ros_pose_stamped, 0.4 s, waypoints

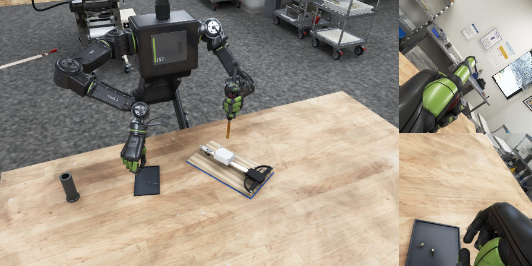R 544 -269 64, 9 2 -100, 78 -63 6, 1, tips 18 35 106, 19 59 108, 6 44 74, -10 40 66, -21 39 59. L 574 28 312, 34 -93 11, -94 -35 -6, 0, tips 67 -95 79, 21 -44 81, 5 -37 74, -12 -37 73, -29 -51 78. Base. Camera 1402 -383 907, -73 30 -62, 37 93 1
right_pose: {position: {x: 0.5444, y: -0.2694, z: 0.0641}, orientation: {x: 0.900, y: 0.433, z: 0.048, w: 0.010}}
right_gripper: {position: 0.0012}
right_thumb: {thumb_x: 0.0178, thumb_y: 0.0351, thumb_z: 0.1064}
right_index: {index_x: 0.0187, index_y: 0.0586, index_z: 0.1080}
right_middle: {middle_x: 0.0065, middle_y: 0.0439, middle_z: 0.0741}
right_ring: {ring_x: -0.0103, ring_y: 0.0397, ring_z: 0.0655}
right_little: {little_x: -0.0214, little_y: 0.0388, little_z: 0.0592}
left_pose: {position: {x: 0.5743, y: 0.0277, z: 0.3122}, orientation: {x: 0.536, y: -0.399, z: 0.623, w: 0.407}}
left_gripper: {position: 0.0000}
left_thumb: {thumb_x: 0.0672, thumb_y: -0.0948, thumb_z: 0.0794}
left_index: {index_x: 0.0214, index_y: -0.0443, index_z: 0.0809}
left_middle: {middle_x: 0.0053, middle_y: -0.0374, middle_z: 0.0743}
left_ring: {ring_x: -0.0115, ring_y: -0.0365, ring_z: 0.0729}
left_little: {little_x: -0.0295, little_y: -0.0507, little_z: 0.0779}
base: {forward: 0.0000, left: 0.0000, turn_left: 0.000}

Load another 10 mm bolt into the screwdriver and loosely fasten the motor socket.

right_pose: {position: {x: 0.5544, y: -0.2499, z: 0.0519}, orientation: {x: 0.987, y: 0.130, z: 0.093, w: -0.003}}
right_gripper: {position: 0.0015}
right_thumb: {thumb_x: 0.0178, thumb_y: 0.0352, thumb_z: 0.1064}
right_index: {index_x: 0.0187, index_y: 0.0585, index_z: 0.1080}
right_middle: {middle_x: 0.0065, middle_y: 0.0440, middle_z: 0.0742}
right_ring: {ring_x: -0.0104, ring_y: 0.0397, ring_z: 0.0656}
right_little: {little_x: -0.0210, little_y: 0.0388, little_z: 0.0593}
left_pose: {position: {x: 0.5741, y: 0.0275, z: 0.3109}, orientation: {x: 0.535, y: -0.401, z: 0.618, w: 0.413}}
left_thumb: {thumb_x: 0.0648, thumb_y: -0.0959, thumb_z: 0.0798}
left_index: {index_x: 0.0215, index_y: -0.0445, index_z: 0.0778}
left_middle: {middle_x: 0.0046, middle_y: -0.0384, middle_z: 0.0712}
left_ring: {ring_x: -0.0115, ring_y: -0.0372, ring_z: 0.0705}
left_little: {little_x: -0.0294, little_y: -0.0503, little_z: 0.0771}
base: {forward: 0.0000, left: -0.0003, turn_left: 0.000}
